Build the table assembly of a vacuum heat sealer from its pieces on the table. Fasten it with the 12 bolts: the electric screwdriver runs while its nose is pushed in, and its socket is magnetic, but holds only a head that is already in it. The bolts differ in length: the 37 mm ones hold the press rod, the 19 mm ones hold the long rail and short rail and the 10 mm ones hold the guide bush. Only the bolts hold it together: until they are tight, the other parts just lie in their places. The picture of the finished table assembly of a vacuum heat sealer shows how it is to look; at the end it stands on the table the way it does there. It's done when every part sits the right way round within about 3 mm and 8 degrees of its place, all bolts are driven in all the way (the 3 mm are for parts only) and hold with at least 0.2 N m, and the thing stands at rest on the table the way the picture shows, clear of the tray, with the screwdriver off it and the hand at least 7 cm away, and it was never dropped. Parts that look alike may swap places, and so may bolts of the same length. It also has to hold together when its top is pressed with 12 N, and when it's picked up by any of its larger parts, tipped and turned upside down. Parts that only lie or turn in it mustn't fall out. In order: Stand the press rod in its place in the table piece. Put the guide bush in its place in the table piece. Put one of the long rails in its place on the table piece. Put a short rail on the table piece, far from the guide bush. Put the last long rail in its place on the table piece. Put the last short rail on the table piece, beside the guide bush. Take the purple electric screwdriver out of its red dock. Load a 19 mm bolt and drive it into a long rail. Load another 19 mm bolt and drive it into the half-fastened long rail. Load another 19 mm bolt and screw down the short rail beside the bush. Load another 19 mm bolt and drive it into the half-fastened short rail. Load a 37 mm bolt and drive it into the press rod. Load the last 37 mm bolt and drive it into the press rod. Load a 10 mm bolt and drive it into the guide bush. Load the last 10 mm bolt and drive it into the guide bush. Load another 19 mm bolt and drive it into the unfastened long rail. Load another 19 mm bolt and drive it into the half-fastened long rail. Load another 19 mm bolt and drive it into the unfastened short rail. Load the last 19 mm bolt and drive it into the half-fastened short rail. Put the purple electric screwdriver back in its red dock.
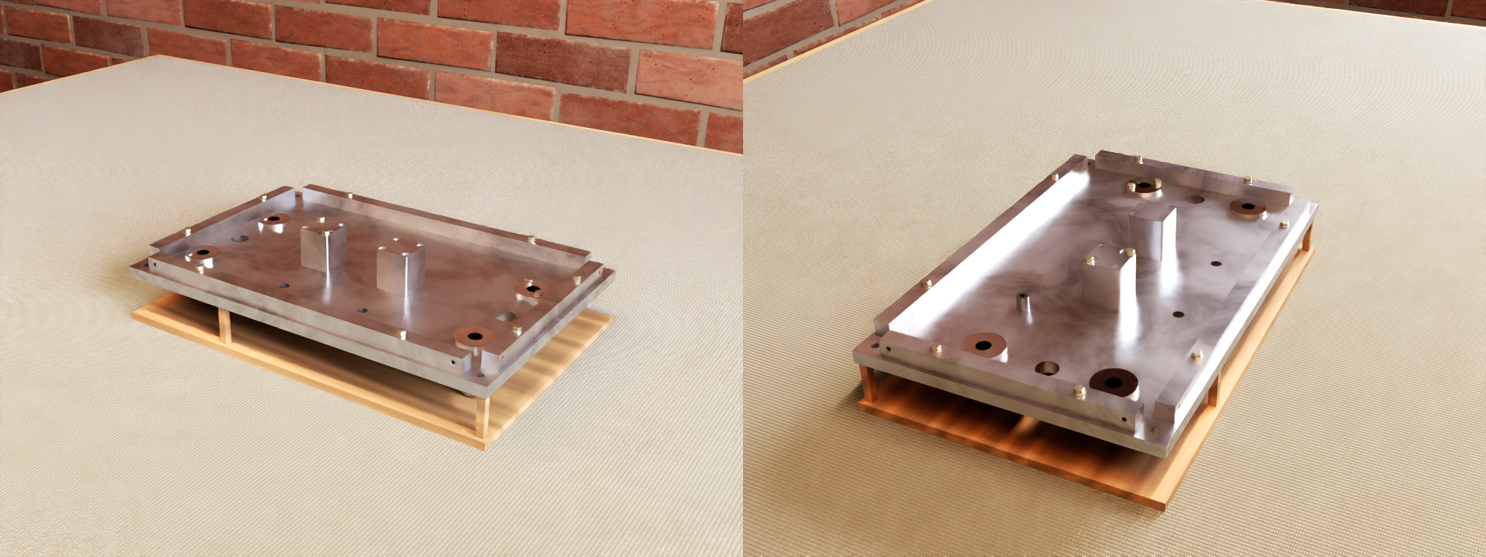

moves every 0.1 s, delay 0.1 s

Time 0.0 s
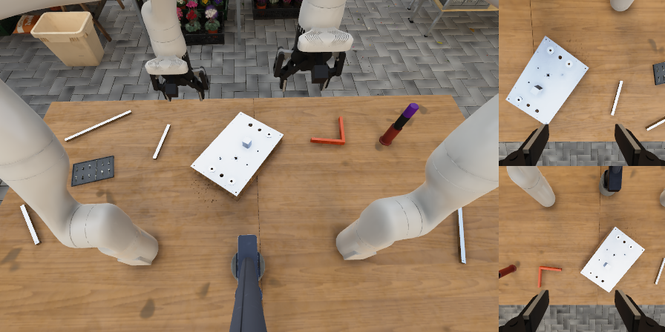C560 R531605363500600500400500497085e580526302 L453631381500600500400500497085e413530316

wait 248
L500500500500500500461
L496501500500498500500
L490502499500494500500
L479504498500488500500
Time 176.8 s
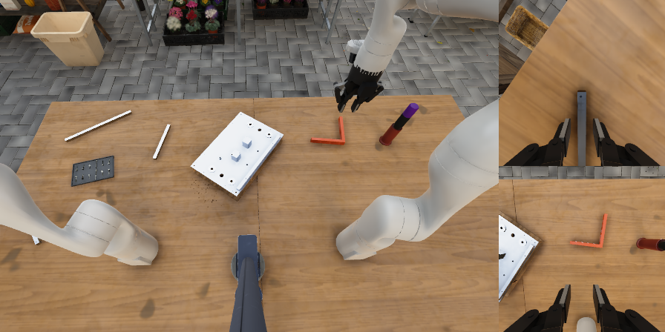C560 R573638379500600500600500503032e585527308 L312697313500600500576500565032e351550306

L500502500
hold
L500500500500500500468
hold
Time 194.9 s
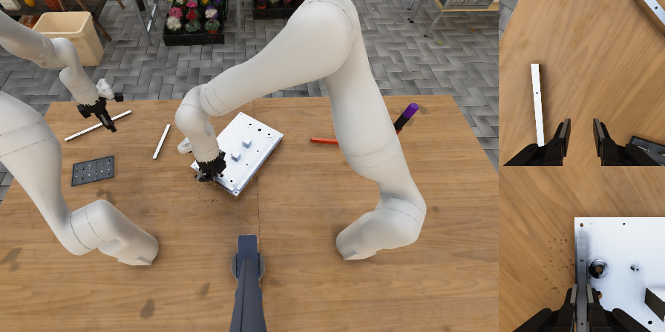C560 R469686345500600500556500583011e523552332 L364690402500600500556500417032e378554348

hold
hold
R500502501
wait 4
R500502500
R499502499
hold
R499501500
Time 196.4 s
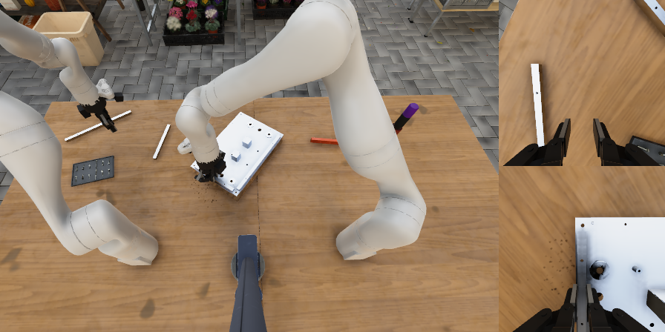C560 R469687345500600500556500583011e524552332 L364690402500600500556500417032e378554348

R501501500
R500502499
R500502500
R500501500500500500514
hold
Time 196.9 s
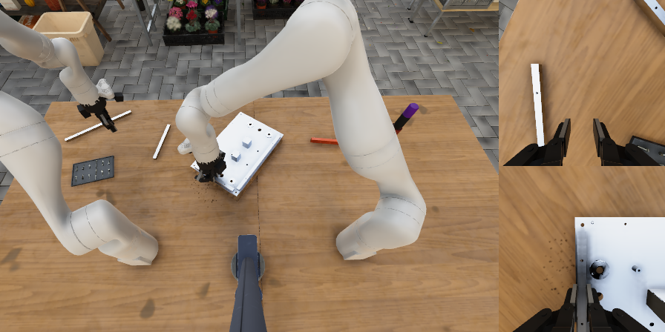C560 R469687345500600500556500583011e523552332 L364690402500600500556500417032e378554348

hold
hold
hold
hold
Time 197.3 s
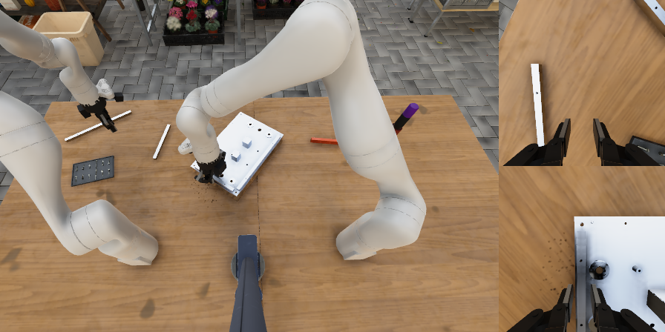C560 R469687345500600500556500583025e523552332 L364690402500600500556500417032e378554348

R500499500
R500499500
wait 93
L498500501
L495501503
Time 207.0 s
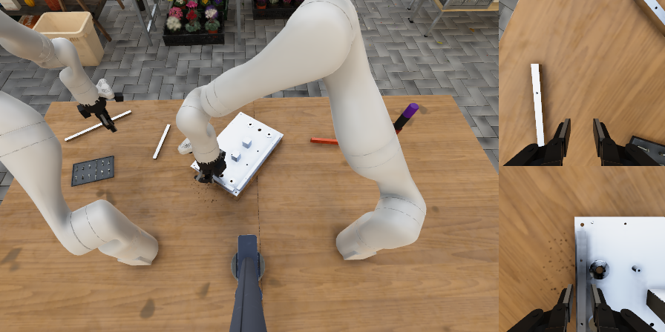C560 R469687345500600500556500583025e523552332 L363690402500600500556500417032e378554348

L489502506
L483503510
L476504514
L472505516
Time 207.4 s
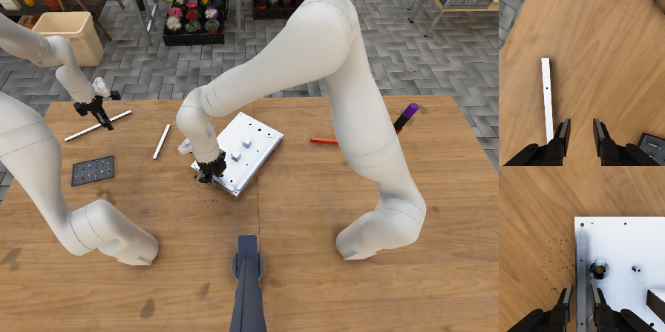C560 R469687345500600500556500583025e524552332 L357691406500600500556500417032e374558350

L472506515
L477507514
L483510510
L490512506
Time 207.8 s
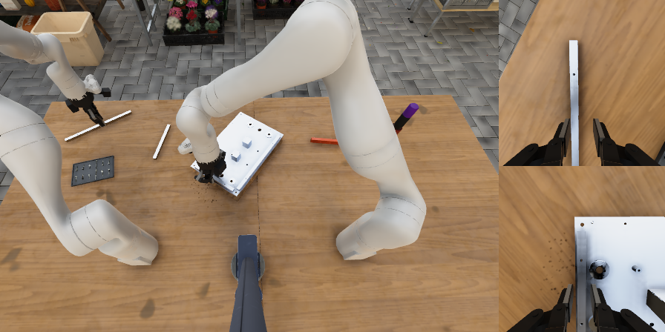C560 R469687345500600500556500583025e524552332 L347694411500600500556500417032e368565354

L496511502
L499509501
L500505501
hold
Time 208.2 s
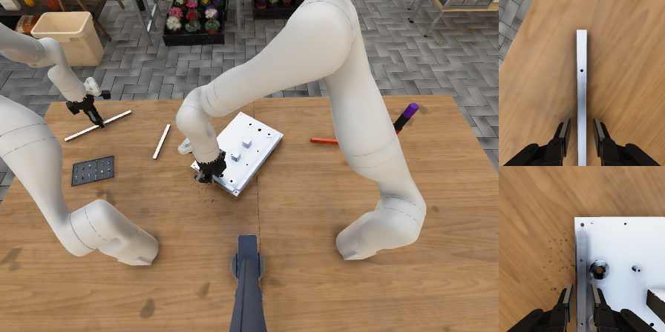C560 R469687345500600500556500583025e523552332 L345698412500600500556500417032e367568355

hold
hold
L500500500500500500468
hold
hold
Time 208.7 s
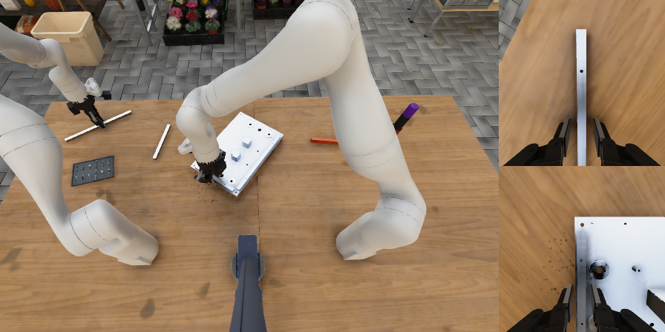C560 R469687345500600500556500583025e523552332 L346698412500600500556500417027e367568356

hold
hold
hold
hold
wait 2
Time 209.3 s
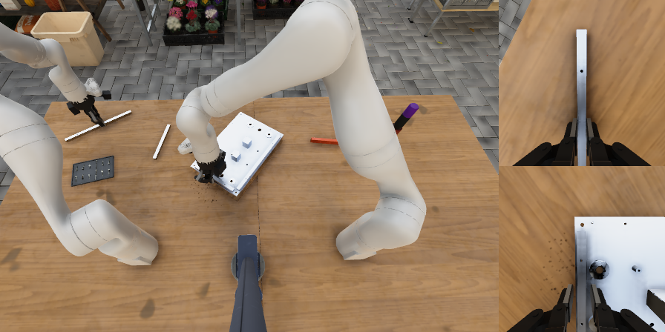C560 R469687345500600500556500583025e523552332 L346698412500600500556500417011e367568356

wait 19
R500497500 L500498499
R499493500 L500494499
R500485501 L501487500
R503476501 L504478500
R510470503 L511474499500499500500
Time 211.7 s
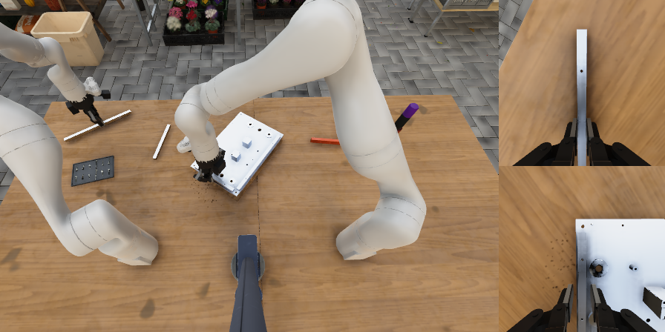C560 R469682345500600500556500583025e527549331 L346694412500600500556500417011e368565354

R519469506 L522476498500498500500
R531473509 L535482496500497500500e527479496
R541477511 L545488493500496501500
R547481513 L550492490500496501500
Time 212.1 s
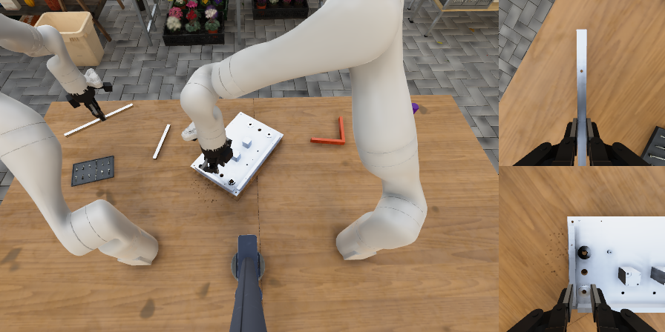C560 R478670348500600500556500583025e540541328 L357686410500600500559500419011e378556351

R549483516 L553495489500496500500
R549483517 L553494489500495500500
R550483518 L554494490499495499500
R550484517 L555494491500496499500
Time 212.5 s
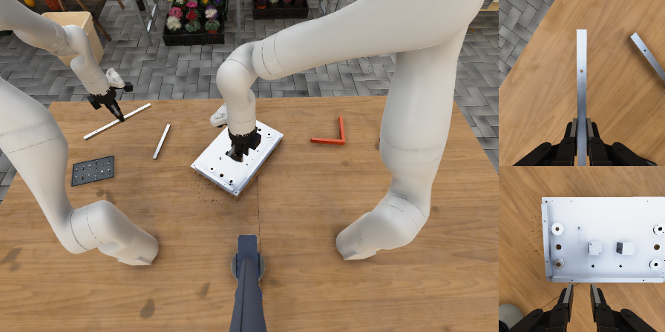C560 R499663355500600500556500583025e556534325 L379683406499600500565501424011e391549349

R550485515 L554494490500496500500
R549485515 L554493491500496500500
R549484516 L554492490500495500500
R550483516 L554492490500495500500
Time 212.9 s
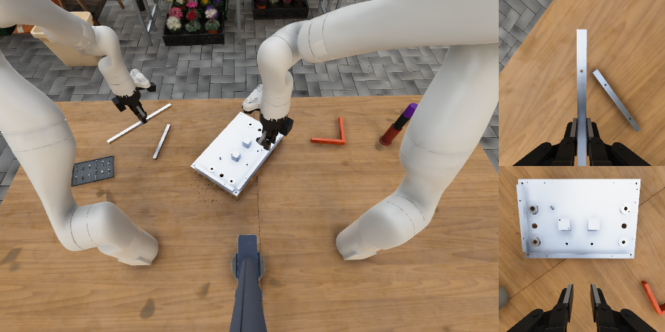C560 R520656362499600500556500583025e569529318 L402681402500600500569501428011e404544346

R550483515 L555493490500496500500
R549483516 L554493491499496499500
R549484516 L553494490500496499500
R550484517 L553493491500496500500
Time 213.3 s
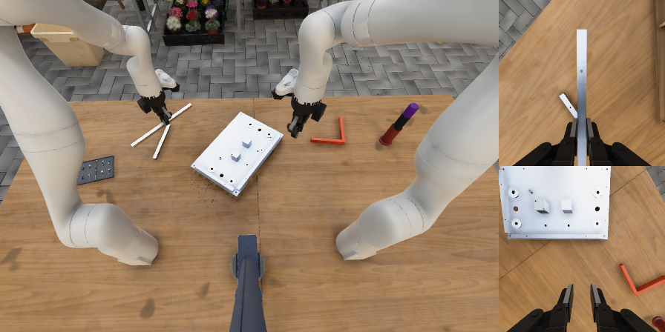C560 R541649368500600500556500583025e577527311 L425678398500600500574500433011e417542343

R548483517 L555494492500496500500
R547484517 L556494493500495500500
R544485515 L554494492500495499500
R539488514 L552495492500496499500
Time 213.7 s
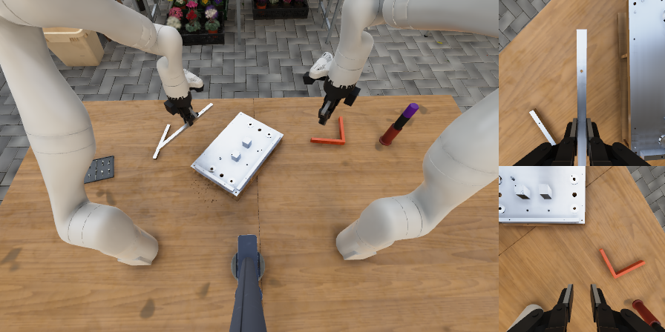C560 R561642376500600500556500583025e581527308 L449675395500600501579500438011e429541341

R530491510 L548498492500496500500
R519495506 L543503493500497500500
R509498504 L531509494500498500500
R503500502 L518515497500498499500
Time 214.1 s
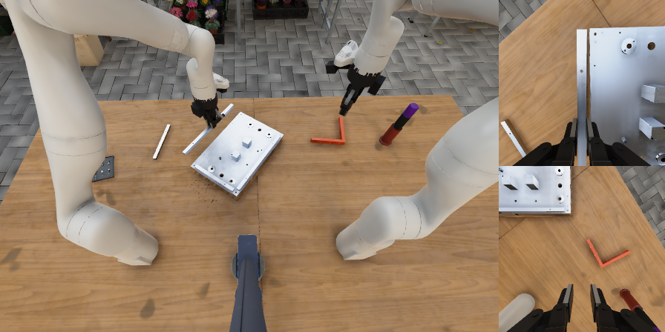C560 R572638379500600500556500583025e582527308 L468675392500600501582501443011e439544341

L508520499
L503518500
L501514499
L500507500
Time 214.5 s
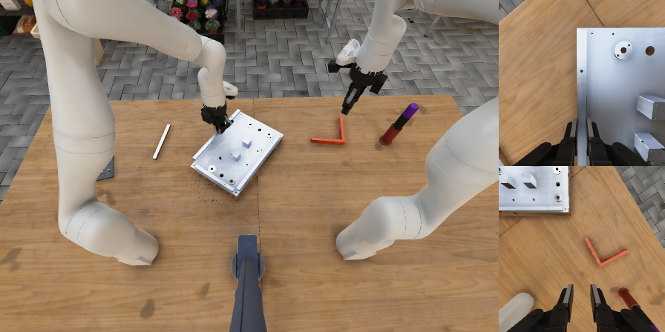C560 R573638380500600500556500583025e582527308 L471683391501600500583500444011e441547345

hold
hold
hold
hold
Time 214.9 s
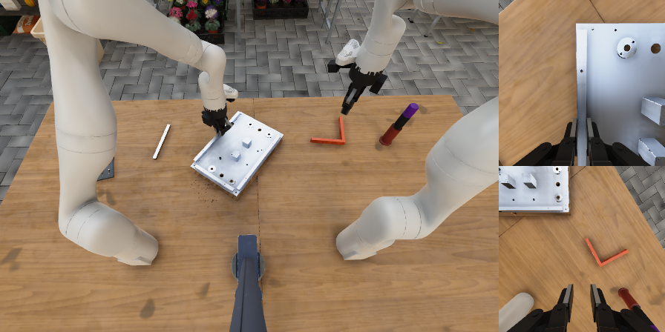C560 R573638380500600500556500583025e582527308 L471684391501600501583500444011e441547345

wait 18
L500501500
hold
L500503499499499501500
L500503498
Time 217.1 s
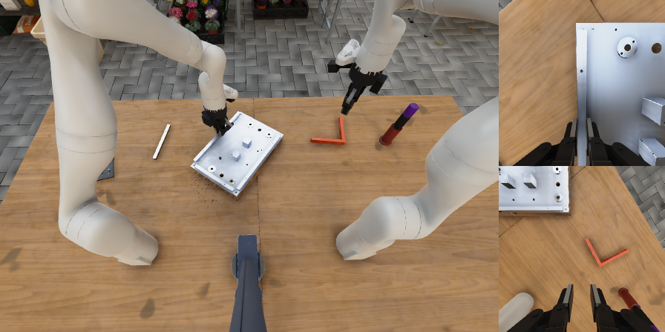C560 R573638380500600500556500583025e582527308 L471685391500600500583500444011e442547346

L501504498
L500503500
L500504500
L500503500
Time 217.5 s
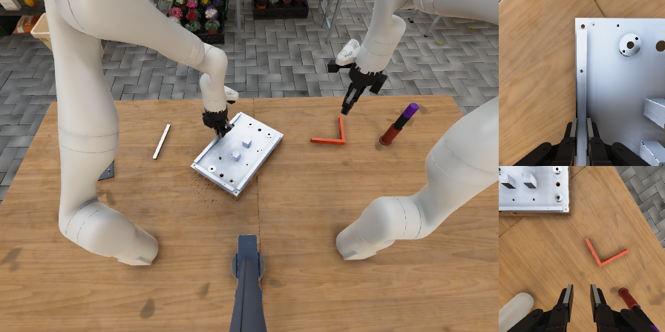C560 R573638380500600500556500583025e582527308 L471686391500600500583500444011e443548347

L500502500
hold
L500500500
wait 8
L499501500
hold
L499502500
L500502500
L501502500
L501502499
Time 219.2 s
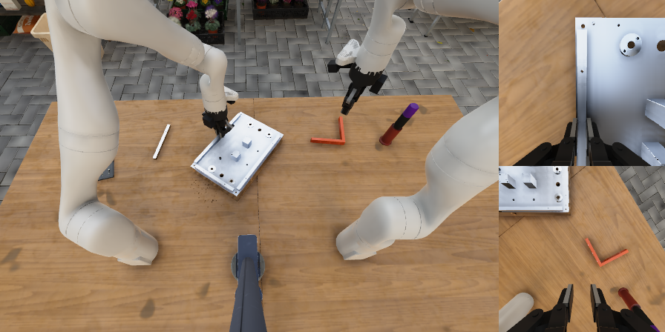C560 R573638380500600500556500583025e582527308 L471686391500600500583500444011e443548347

L500502498
hold
L499502499
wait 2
L500503499500500500514
hold
